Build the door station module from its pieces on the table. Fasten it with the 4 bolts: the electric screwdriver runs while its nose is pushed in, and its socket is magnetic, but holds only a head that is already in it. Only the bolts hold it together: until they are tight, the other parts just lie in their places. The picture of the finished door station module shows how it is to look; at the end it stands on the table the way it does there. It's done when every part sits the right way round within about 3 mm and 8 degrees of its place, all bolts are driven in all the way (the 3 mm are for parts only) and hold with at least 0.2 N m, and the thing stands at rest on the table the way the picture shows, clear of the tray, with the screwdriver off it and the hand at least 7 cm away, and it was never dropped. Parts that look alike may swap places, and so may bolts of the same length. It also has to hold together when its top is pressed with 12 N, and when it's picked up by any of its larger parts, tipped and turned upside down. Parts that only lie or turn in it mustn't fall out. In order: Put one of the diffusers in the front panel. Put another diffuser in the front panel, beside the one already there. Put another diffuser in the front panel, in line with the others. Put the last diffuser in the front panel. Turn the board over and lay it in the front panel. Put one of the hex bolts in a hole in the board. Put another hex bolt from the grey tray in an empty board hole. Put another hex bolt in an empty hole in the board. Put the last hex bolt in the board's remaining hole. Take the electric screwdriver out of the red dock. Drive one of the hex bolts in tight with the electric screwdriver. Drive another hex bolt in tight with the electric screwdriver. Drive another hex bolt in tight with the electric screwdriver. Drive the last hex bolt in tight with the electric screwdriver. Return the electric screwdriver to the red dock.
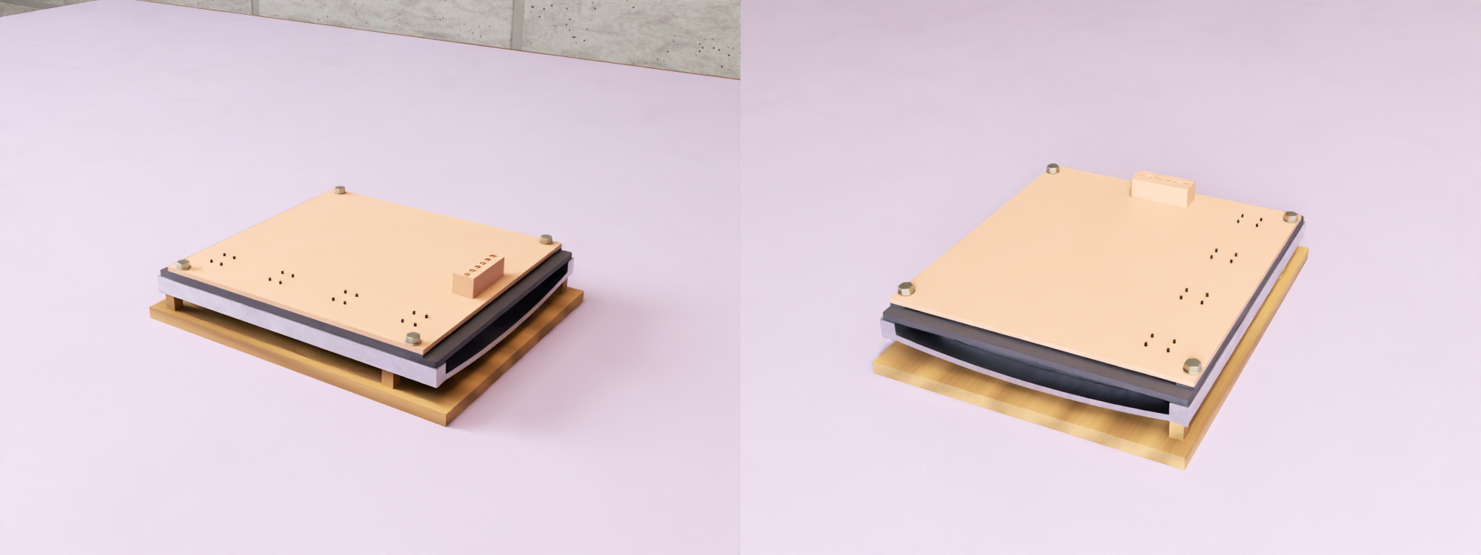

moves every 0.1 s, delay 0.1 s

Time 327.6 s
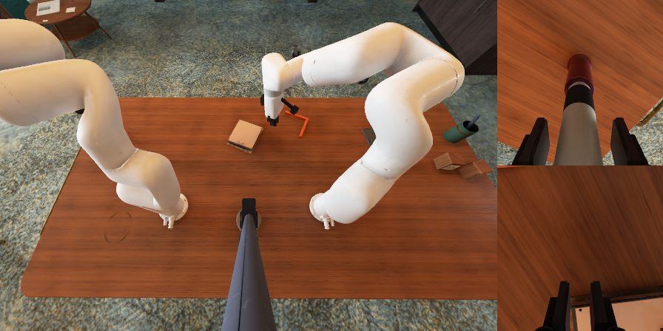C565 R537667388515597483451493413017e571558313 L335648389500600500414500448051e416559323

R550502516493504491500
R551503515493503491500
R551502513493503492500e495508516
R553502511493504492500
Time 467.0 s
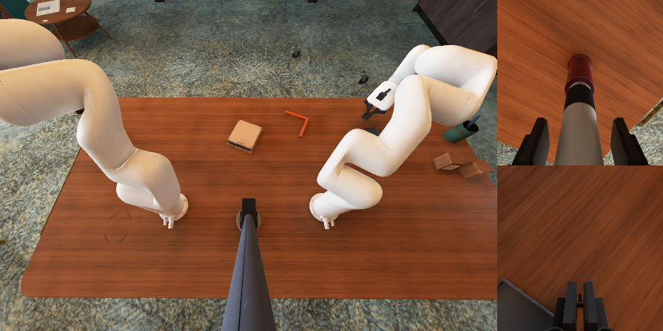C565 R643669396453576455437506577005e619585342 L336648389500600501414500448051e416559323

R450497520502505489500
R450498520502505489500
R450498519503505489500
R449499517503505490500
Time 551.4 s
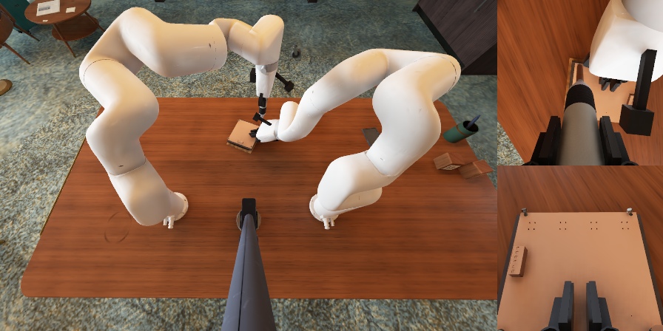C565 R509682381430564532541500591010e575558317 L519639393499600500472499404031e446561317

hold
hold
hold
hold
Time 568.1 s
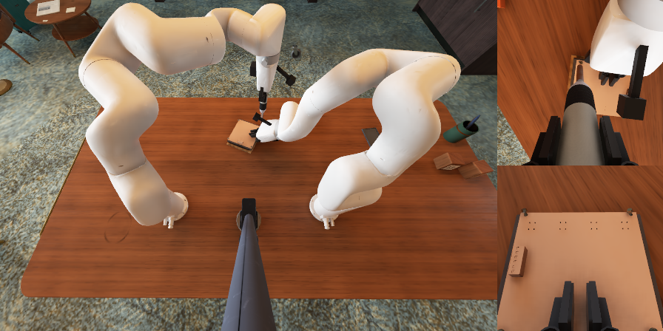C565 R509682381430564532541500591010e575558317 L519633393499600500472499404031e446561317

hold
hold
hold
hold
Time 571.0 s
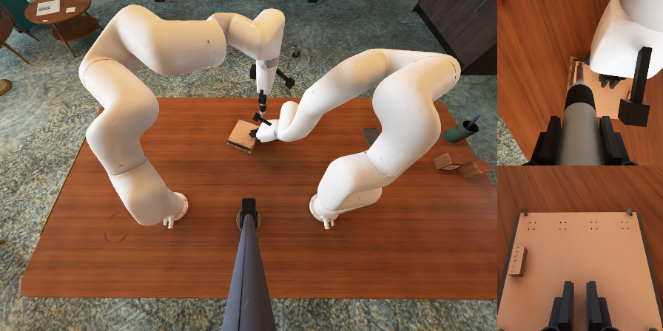C565 R509682381430564532541500591010e575558317 L519637393499600499472499404031e446561317

hold
hold
hold
hold
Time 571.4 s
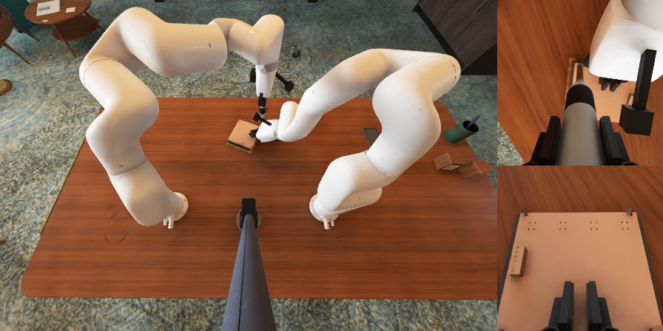C565 R509682381430564532541500591010e575558317 L519639393499600499472499404031e446561317

hold
hold
hold
hold
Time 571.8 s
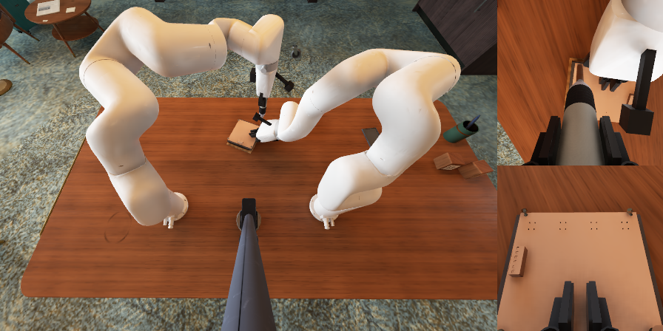C565 R509682381430564532541500591010e575558317 L519639393499600500472499404031e446561317

hold
hold
hold
hold
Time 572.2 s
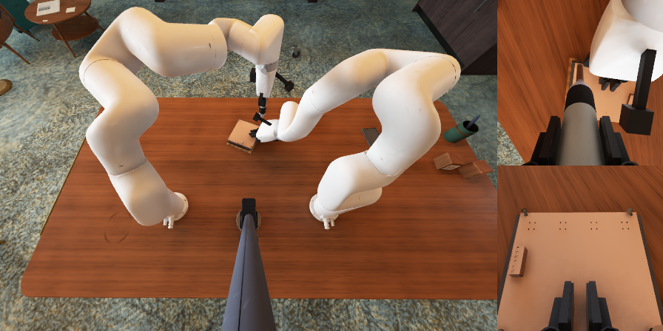C565 R509682381430564532541500591010e575558317 L519639393499600500472499404031e446561317

hold
hold
hold
hold
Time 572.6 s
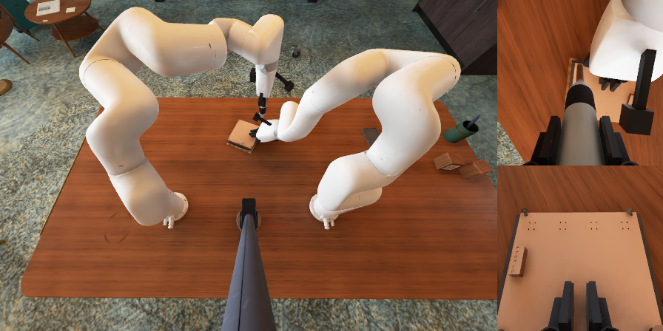C565 R509682381430564532541500591010e575558317 L519639393499600500472499404031e446561317

hold
hold
hold
hold
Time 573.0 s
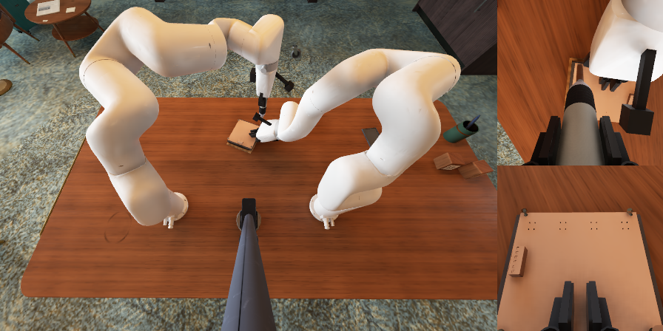C565 R509682381430564532541500591010e575558317 L519639393499600500472499404031e446561317

hold
hold
hold
hold
hold
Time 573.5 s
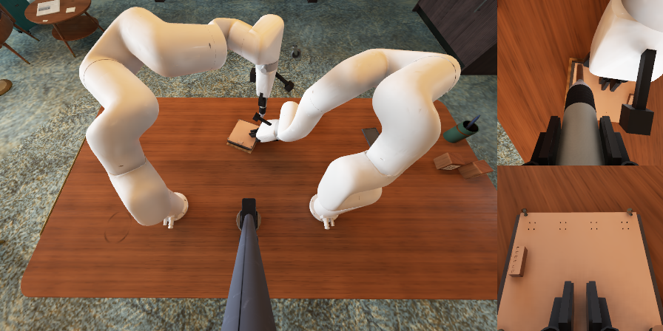C565 R509682381430564532541500591010e575558317 L519639393499600500472499404031e446561317

hold
hold
hold
hold
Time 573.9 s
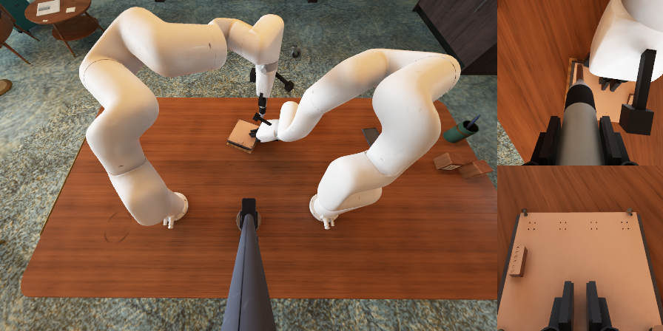C565 R509682381430564532541500591010e575558317 L519639393499600500472499404031e446561317

hold
hold
hold
hold
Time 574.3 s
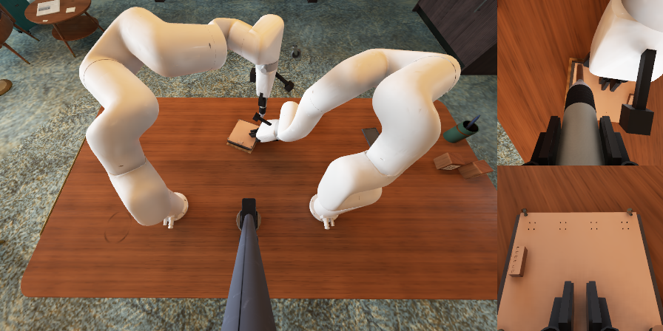C565 R509682381430564532541500591010e575558317 L519639393499600500472499404031e446561317

hold
hold
hold
hold
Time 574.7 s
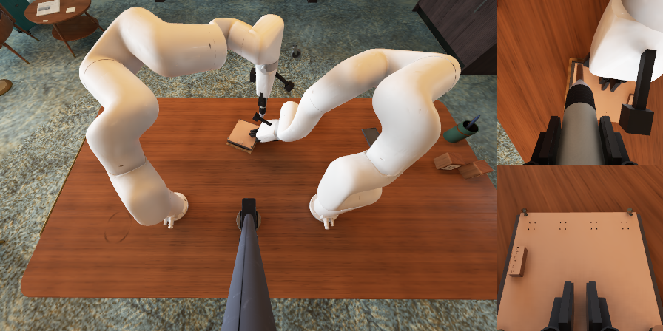C565 R509682381430564532541500591010e575558317 L519639393499600500472499404031e446561317

hold
hold
hold
hold
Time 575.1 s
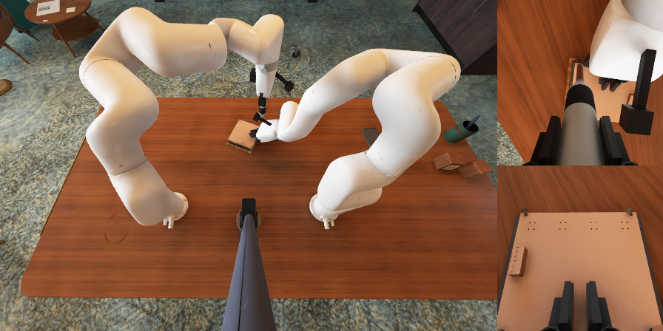C565 R509682381430564532541500591010e575558317 L519639393499600500472499404031e446561317

hold
hold
hold
hold
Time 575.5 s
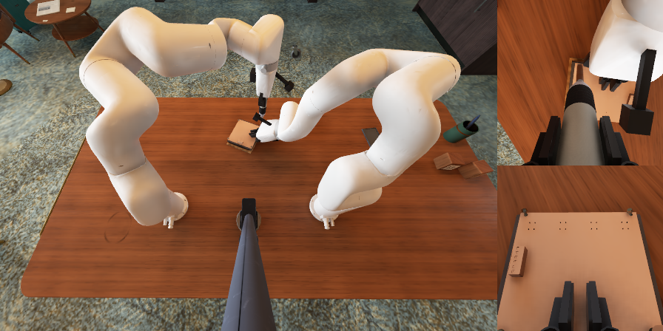C565 R509682381430564532541500591010e575558317 L519639393499600500472499404031e446561317

hold
hold
hold
hold
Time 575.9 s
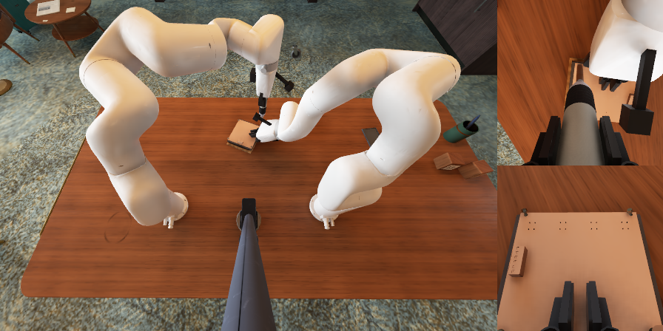C565 R509682381430564532541500591010e575558317 L519639393499600500472499404031e446561317

hold
hold
hold
hold
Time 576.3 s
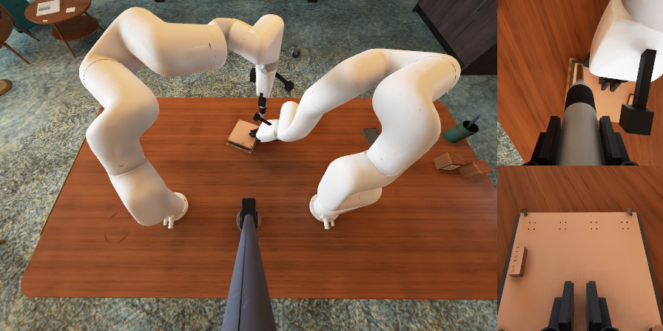C565 R509682381430564532541500591010e575558317 L519639393499600500472499404031e446561317

hold
hold
hold
hold
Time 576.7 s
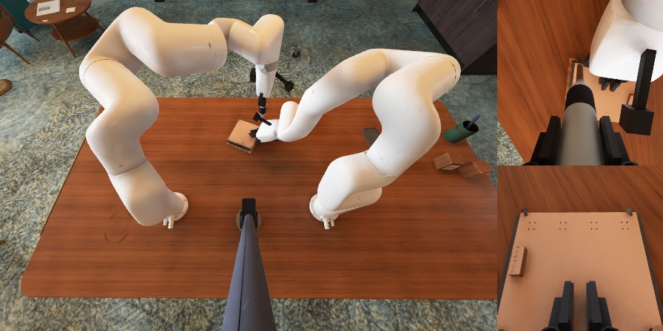C565 R509682381430564532541500591010e575558317 L519639393499600500472499404031e446561317

hold
hold
hold
hold
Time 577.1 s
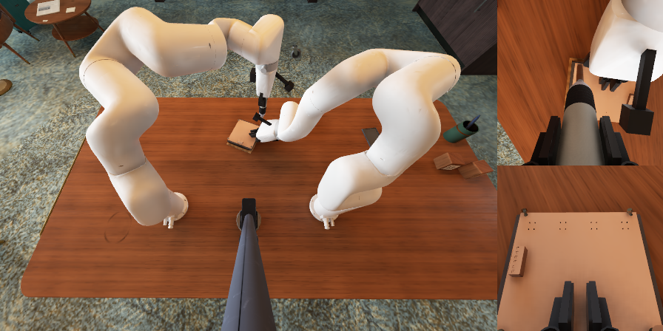C565 R509682381430564532541500591010e575558317 L519639393499600500472499404031e446561317

hold
hold
hold
hold
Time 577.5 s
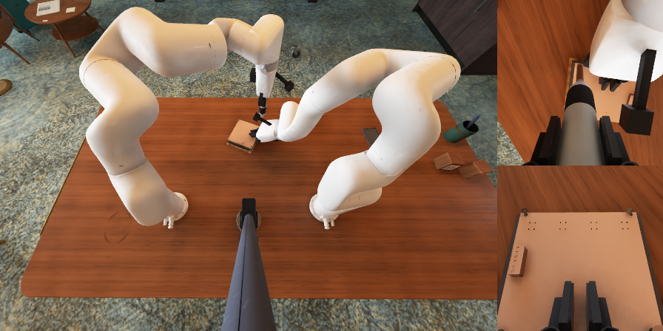C565 R509682381430564532541500591010e575558317 L519639393499600500472499404031e446561317

L500495500
L501490501
L501485502
L500486501
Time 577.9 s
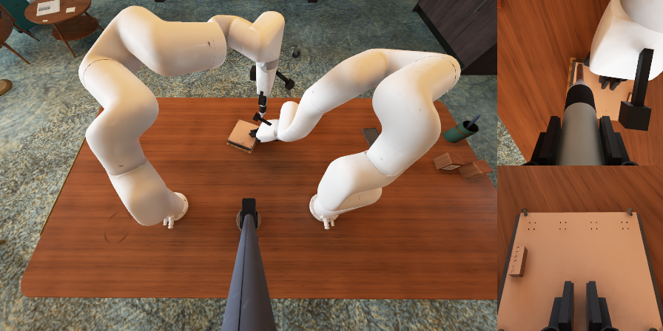C565 R509682381430564532541500591010e575558317 L519636393500600500472500404031e446561317

L500491501
hold
hold
hold
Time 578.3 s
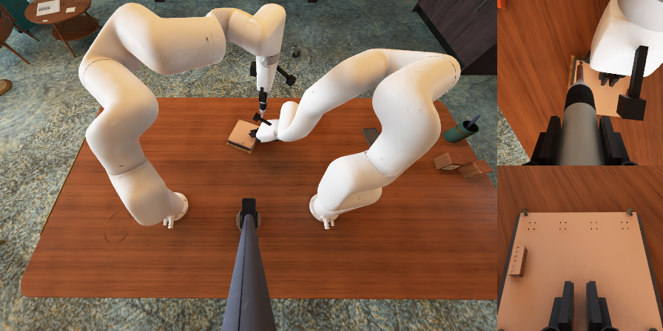C565 R509682381430564532541500591010e575558317 L519633393499600499472499404031e446561317

hold
hold
hold
hold
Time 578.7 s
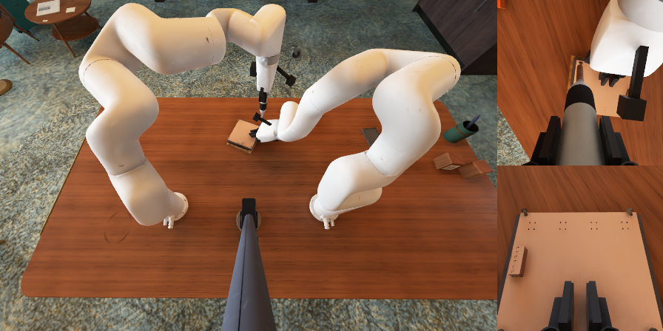C565 R509682381430564532541500591010e575558317 L519633393499600499472499404031e446561317

hold
hold
hold
hold
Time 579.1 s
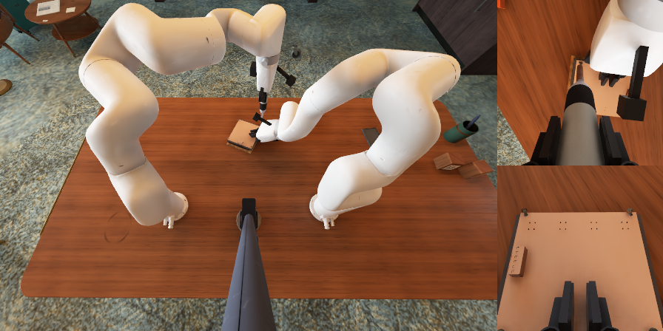C565 R509682381430564532541500591010e575558317 L519633393499600500472499404031e446561317

hold
hold
hold
hold
hold
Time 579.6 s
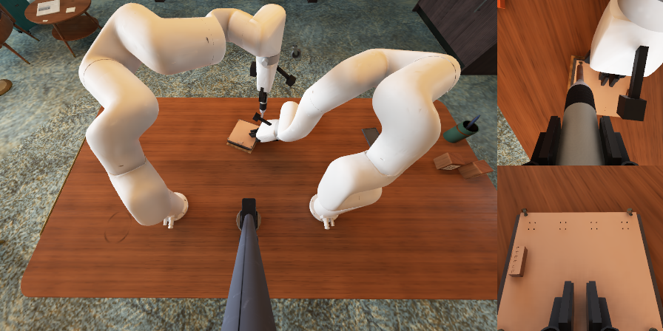C565 R509682381430564532541500591010e575558317 L519633393499600500472499404031e446561317

hold
hold
hold
hold
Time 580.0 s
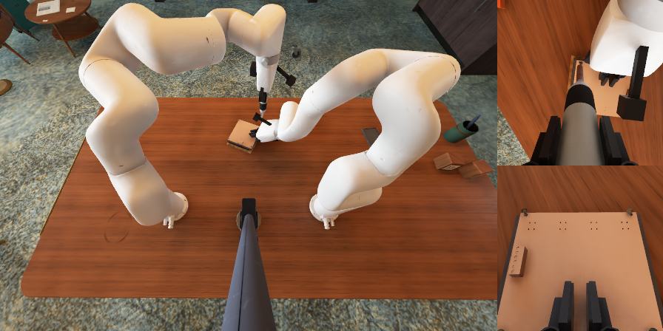C565 R509682381430564532541500591010e575558317 L519633393499600500472499404031e446561317

hold
hold
hold
hold
hold
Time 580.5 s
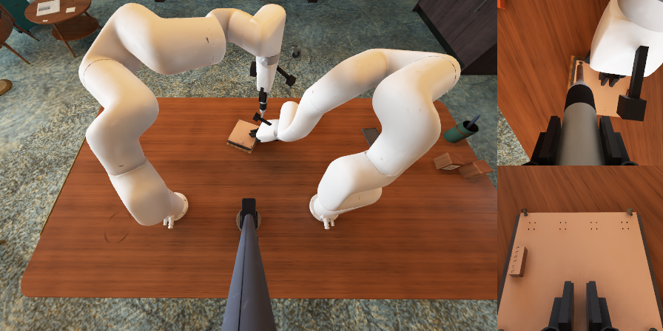C565 R509682381430564532541500591010e575558317 L519633393499600500472499404031e446561317

hold
hold
hold
hold
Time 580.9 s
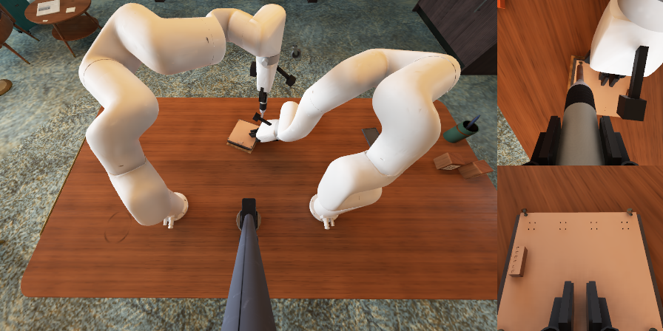C565 R509682381430564532541500591010e575558317 L519633393499600500472499404031e446561317

hold
hold
hold
hold
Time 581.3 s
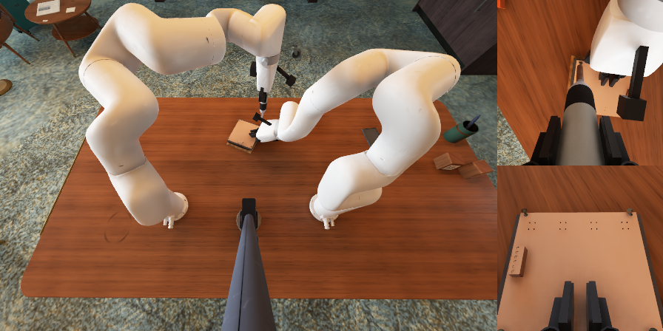C565 R509682381430564532541500591010e575558317 L519633393499600500472499404031e446561317

hold
hold
hold
hold
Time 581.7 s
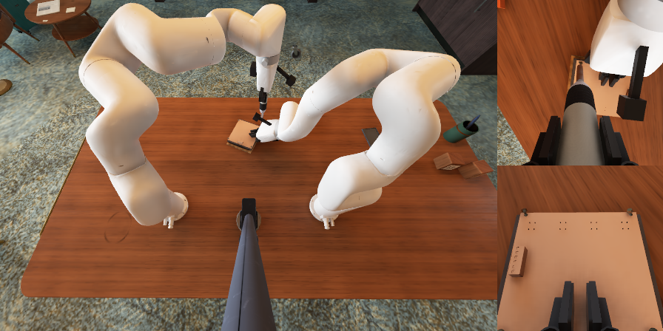C565 R509682381430564532541500591010e575558317 L519633393499600500472499404031e446561317

hold
hold
hold
hold
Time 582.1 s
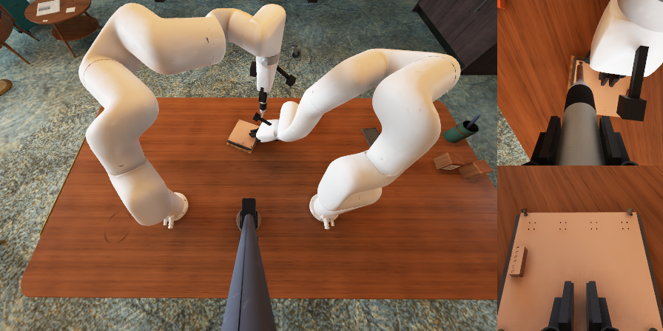C565 R509682381430564532541500591010e575558317 L519633393499600500472499404031e446561317

hold
hold
hold
hold
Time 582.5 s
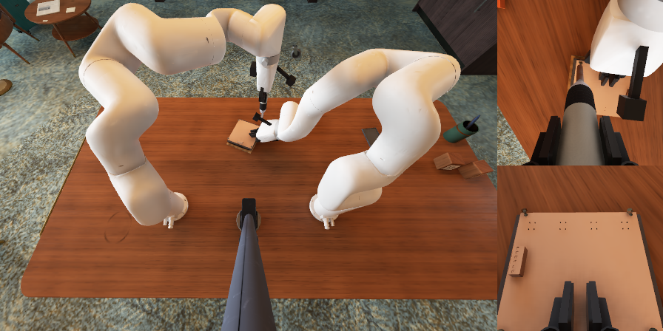C565 R509682381430564532541500591010e575558317 L519633393499600500472499404031e446561317

hold
hold
hold
hold
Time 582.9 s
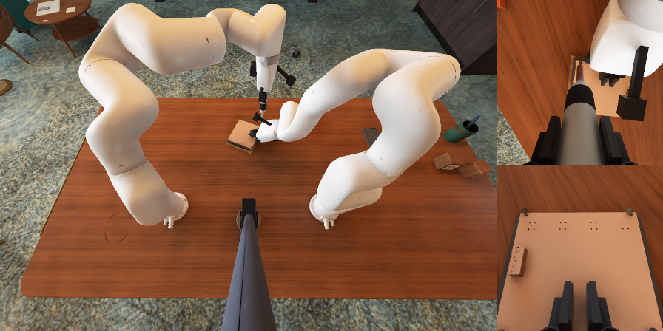C565 R509682381430564532541500591010e575558317 L519633393499600500472499404031e446561317

hold
hold
hold
hold
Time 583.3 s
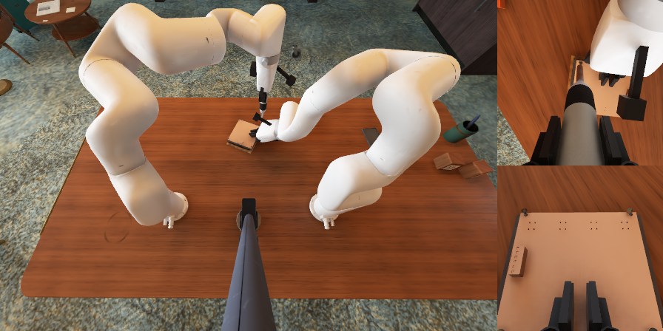C565 R509682381430564532541500591010e575558317 L519633393499600500472499404031e446561317

hold
hold
hold
hold
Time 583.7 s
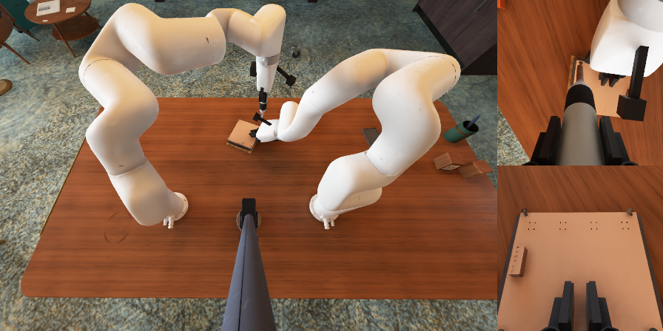C565 R509682381430564532541500591010e575558317 L519633393499600500472499404031e446561317

hold
hold
hold
hold
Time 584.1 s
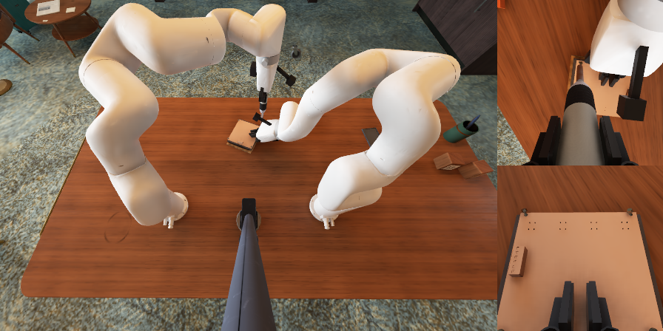C565 R509682381430564532541500591010e575558317 L519633393499600500472499404031e446561317

hold
hold
hold
hold
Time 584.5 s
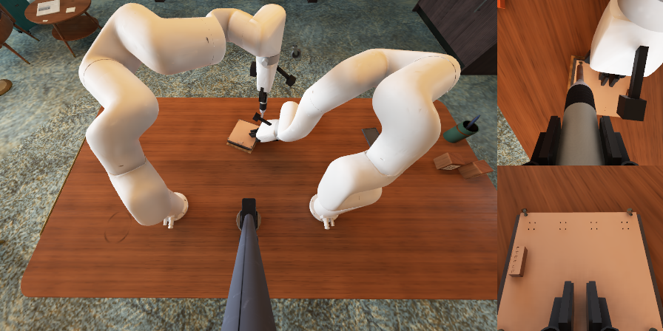C565 R509682381430564532541500591010e575558317 L519633393499600500472499404031e446561317

hold
hold
hold
hold
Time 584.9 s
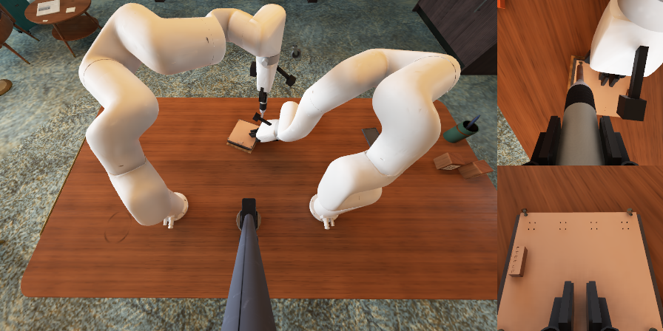C565 R509682381430564532541500591010e575558317 L519633393499600500472499404031e446561317

hold
hold
hold
hold
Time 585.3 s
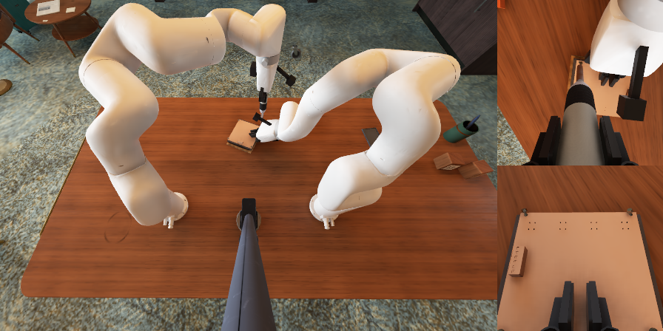C565 R509682381430564532541500591010e575558317 L519633393499600500472499404031e446561317

hold
hold
hold
hold
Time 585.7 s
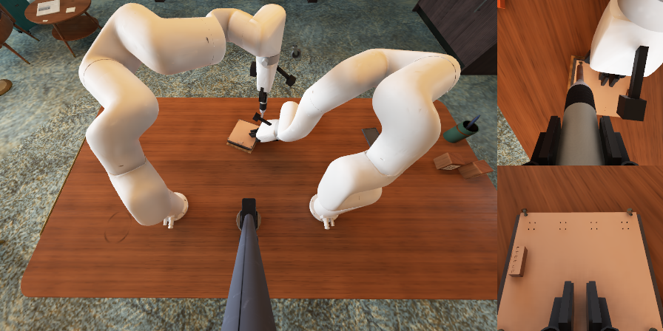C565 R509682381430564532541500591010e575558317 L519633393499600500472499404031e446561317

hold
hold
hold
hold
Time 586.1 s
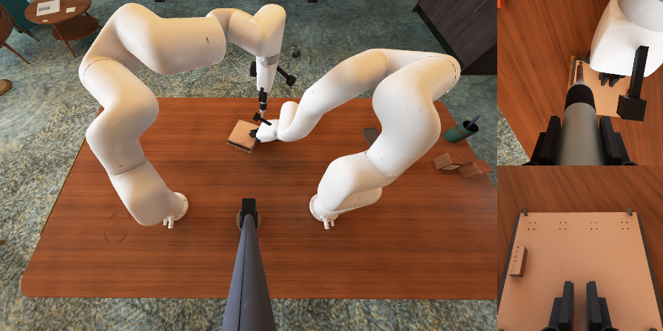C565 R509682381430564532541500591010e575558317 L519633393499600500472499404031e446561317

hold
hold
hold
hold
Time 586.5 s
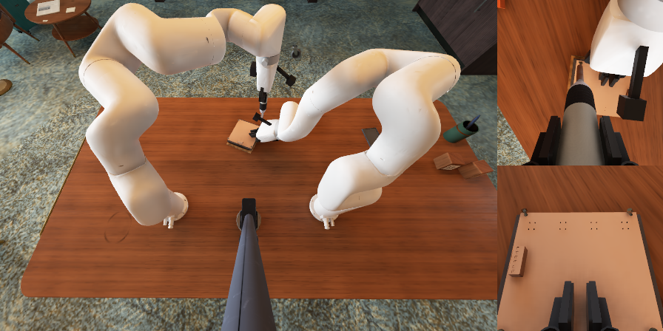C565 R509682381430564532541500591010e575558317 L519633393499600500472499404031e446561317

hold
hold
hold
hold
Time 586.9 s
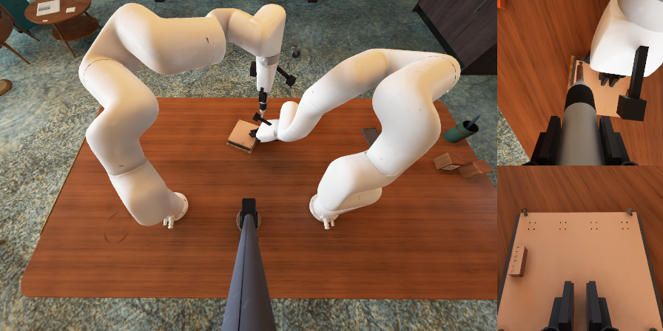C565 R509682381430564532541500591010e575558317 L519633393499600500472499404031e446561317

hold
hold
hold
hold
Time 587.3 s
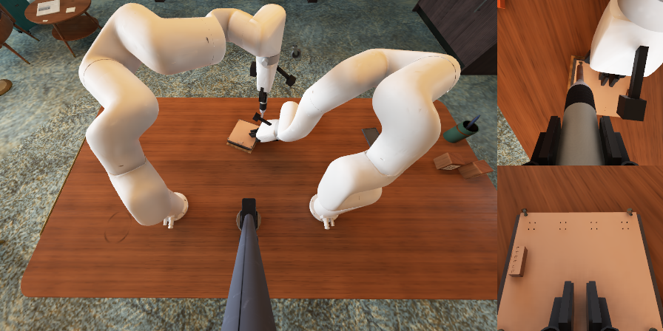C565 R509682381430564532541500591010e575558317 L519633393499600500472499404031e446561317

hold
hold
hold
hold
